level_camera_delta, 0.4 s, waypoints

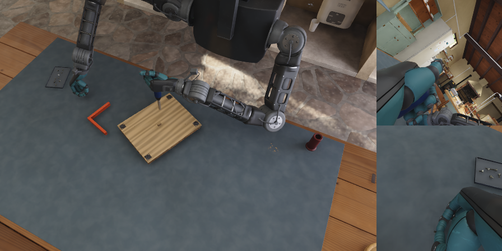R -522 1139 910, 30 87 -39, -89 40 21, 0, tips 18 39 106, 20 52 108, 7 44 67, -10 41 60. L -159 831 805, -59 -5 81, 81 5 59, 0, tips 54 -100 78, 22 -39 75, 5 -39 76, -11 -36 74. Base. Camera 1172, 0 84 54, 100 0 0

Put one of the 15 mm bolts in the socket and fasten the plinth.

R544496470499526476500t500502499i500498498m500500501r500500500 L500500500499500500500t500500500i501499495m500497495r500499497 B500500500
